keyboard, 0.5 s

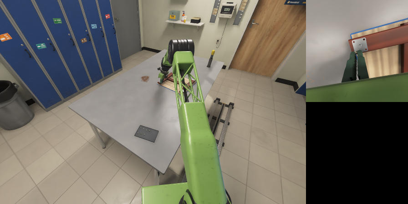R 86 720 1098, -16 98 12, 62 0 79, 6. Base. Head -5 42. Camera 748, 0 67 74, 100 0 0

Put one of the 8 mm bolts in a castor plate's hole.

> r7 z15
